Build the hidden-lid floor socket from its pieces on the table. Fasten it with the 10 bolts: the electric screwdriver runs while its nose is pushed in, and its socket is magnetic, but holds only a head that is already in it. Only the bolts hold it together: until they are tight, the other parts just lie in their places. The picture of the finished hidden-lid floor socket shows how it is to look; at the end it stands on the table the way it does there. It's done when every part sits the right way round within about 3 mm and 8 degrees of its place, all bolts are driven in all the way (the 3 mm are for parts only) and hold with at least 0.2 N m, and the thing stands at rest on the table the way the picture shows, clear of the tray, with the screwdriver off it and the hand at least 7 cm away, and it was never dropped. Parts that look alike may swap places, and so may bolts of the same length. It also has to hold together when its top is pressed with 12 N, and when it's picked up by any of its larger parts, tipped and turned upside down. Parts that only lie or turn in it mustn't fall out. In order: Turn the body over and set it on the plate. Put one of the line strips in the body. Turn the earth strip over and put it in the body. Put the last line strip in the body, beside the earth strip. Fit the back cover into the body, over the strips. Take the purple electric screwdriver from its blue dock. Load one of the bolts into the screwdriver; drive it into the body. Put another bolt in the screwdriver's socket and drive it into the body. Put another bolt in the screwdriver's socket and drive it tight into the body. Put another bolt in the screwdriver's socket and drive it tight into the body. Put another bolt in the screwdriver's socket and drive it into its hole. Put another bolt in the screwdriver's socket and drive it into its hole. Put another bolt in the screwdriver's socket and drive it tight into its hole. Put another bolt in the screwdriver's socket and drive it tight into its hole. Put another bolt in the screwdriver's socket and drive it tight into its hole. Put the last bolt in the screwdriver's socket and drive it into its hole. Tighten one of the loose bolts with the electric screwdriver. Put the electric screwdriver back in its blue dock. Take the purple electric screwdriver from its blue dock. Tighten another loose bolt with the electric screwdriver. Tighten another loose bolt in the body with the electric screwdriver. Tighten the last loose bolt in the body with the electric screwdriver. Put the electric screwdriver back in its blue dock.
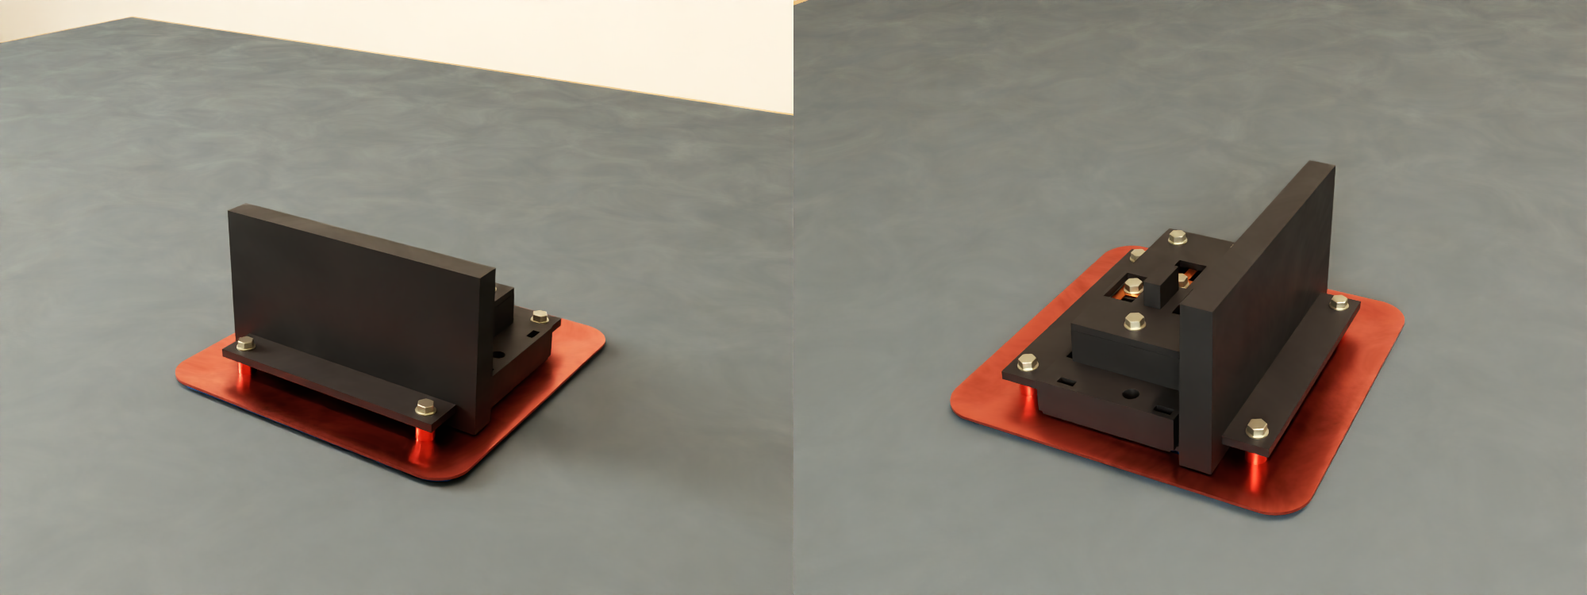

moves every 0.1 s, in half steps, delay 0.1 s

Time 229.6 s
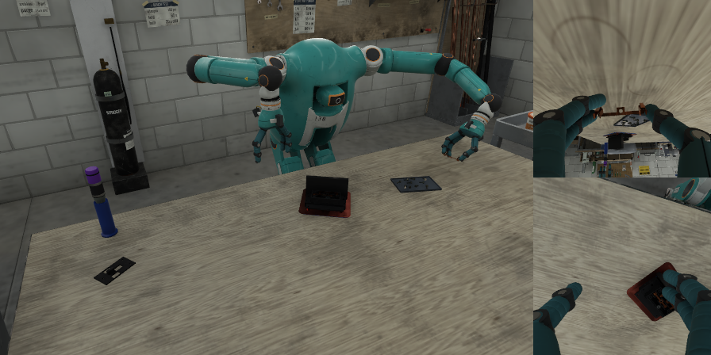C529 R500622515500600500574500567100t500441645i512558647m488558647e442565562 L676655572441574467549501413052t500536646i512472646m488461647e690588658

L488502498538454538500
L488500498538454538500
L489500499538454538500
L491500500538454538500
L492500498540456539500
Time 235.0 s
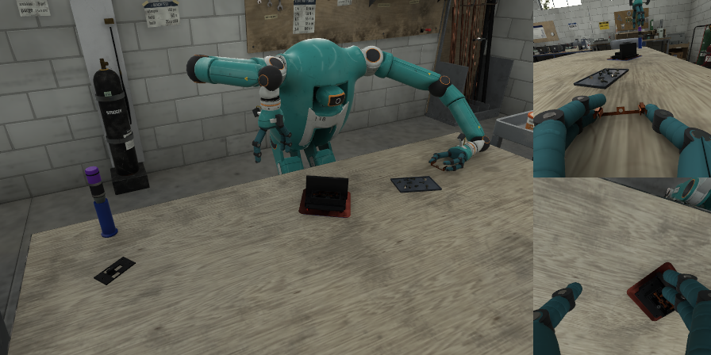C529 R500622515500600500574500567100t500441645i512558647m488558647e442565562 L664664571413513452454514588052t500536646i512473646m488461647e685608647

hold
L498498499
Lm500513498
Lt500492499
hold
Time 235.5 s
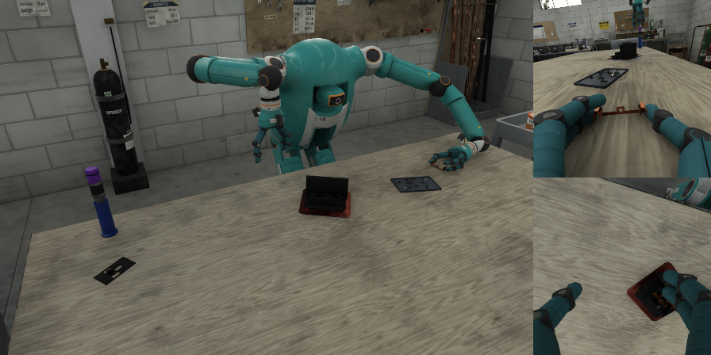C529 R500622515500600500574500567100t500441645i512558647m488558647e442565562 L664664571413513452454514587052t500536646i512473646m488461647e685608647

hold
Lm500514498
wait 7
Lt500493499m500512498
Lt500497500m500505500
Lt500501500m500499500
Lt500502500i500498500m500498500
Lt500503500i500496500m500497500
Lt500504500i500495500m500496500
Lt500510500i500484501m500490500
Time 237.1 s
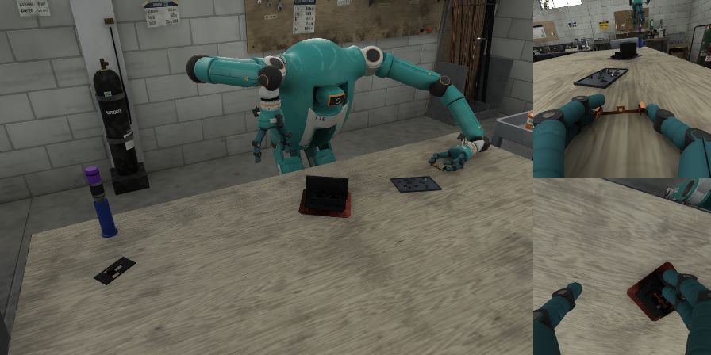C529 R500622515500600500574500567100t500441645i512558647m488558647e442565562 L664664571413513452454514588056t500538646i512471646m488459647e685608647

Li500484501m500492500
Lm500496500
Li500493500m500501500
hold
L500496500
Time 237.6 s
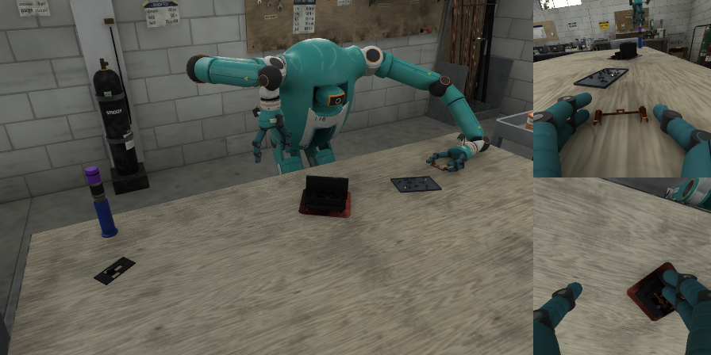C529 R500622515500600500574500567100t500441645i512558647m488558647e442565562 L664664570413513452454514587077t500547646i512455647m488451647e685608647

L500490500
L502478501
L502470501
L501464498496502495500
L501462498491502492500t500501500i500499500
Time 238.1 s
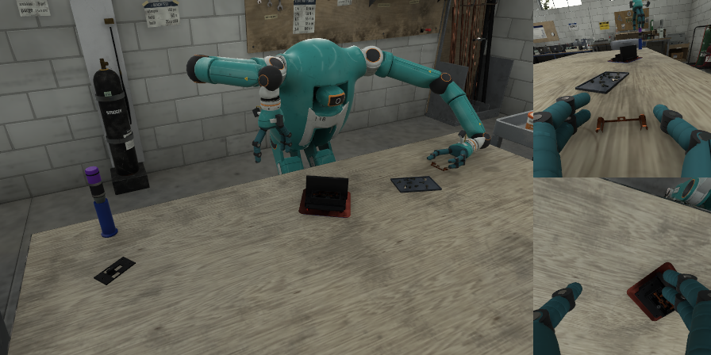C529 R500622515500600500574500567100t500441645i512558647m488558647e442565562 L664660571413513452454514587077t500548646i512453647m488453647e686605649

L503466499479506484500
L500476500469512473500
L498484499460514466500
L498488499452516459500t500501500m500499500
L500492500449518455500
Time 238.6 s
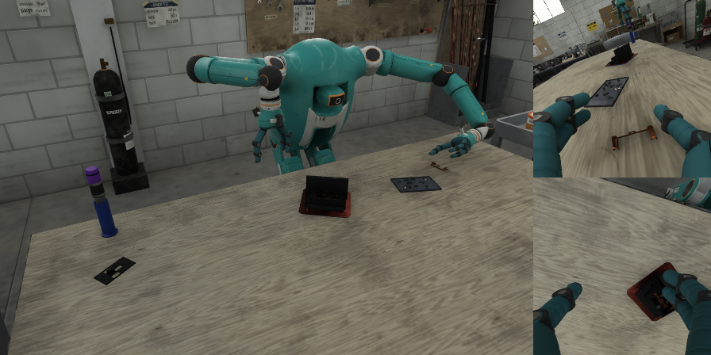C529 R500622515500600500574500567100t500441645i512558647m488558647e442565562 L664652570413520455466542584079t500548646i512453647m488453647e688598652

L500490500449518455500
L500490500448518457500
L500490500448520457500
L500492500448524457500
L500492500450526458500
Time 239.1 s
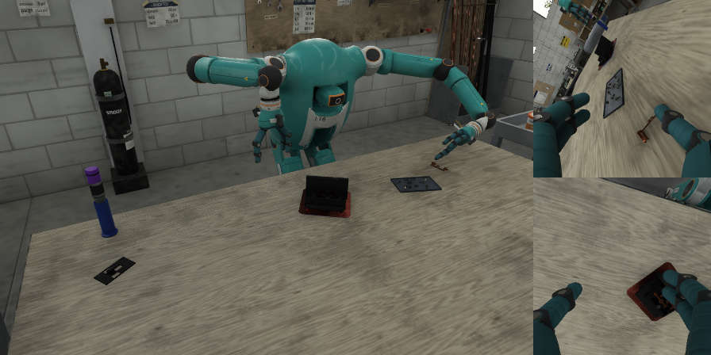C529 R500622515500600500574500567100t500441645i512558647m488558647e442565562 L664650570417535456506584554080t500549646i512453647m488452647e690593657

L498492499454528460500
L500490500455532458500
L500490500455532458500
L498490499455532458500
L497492501455534458500e502478508
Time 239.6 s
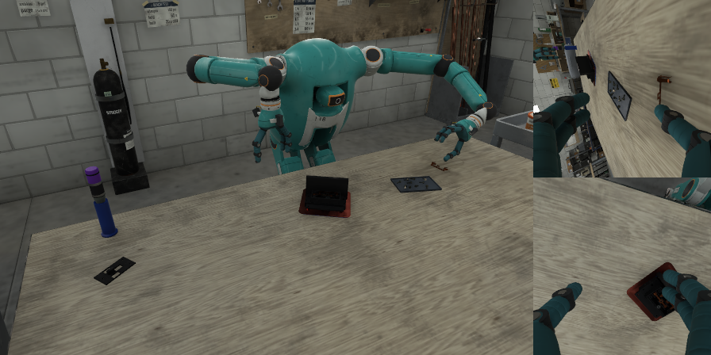C529 R500622515500600500574500567100t500441645i512558647m488558647e442565562 L664648570422548460551586505080t500549646i512453647m488452647e690589659

L500492500456534459500
L498492499456536459500
L498492499457540462500
L497494498459542463500
L497496498462544462500
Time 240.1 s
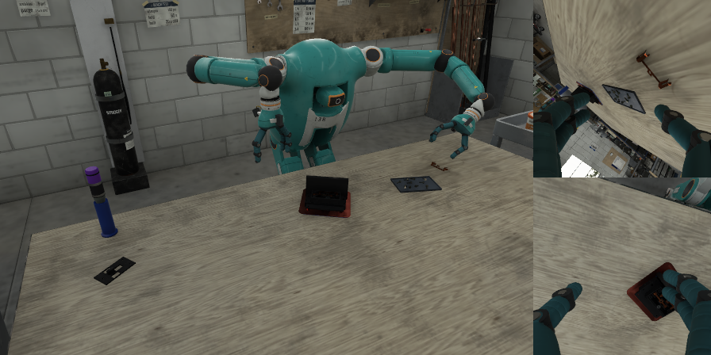C529 R500622515500600500574500567100t500441645i512558647m488558647e442565562 L664646570431561462571552453080t500549646i512453647m488452647e690585661

L495498497463546460500
L493498496463546463500
L493498496463548463500
L493498496465550464500
L495500497467550465500
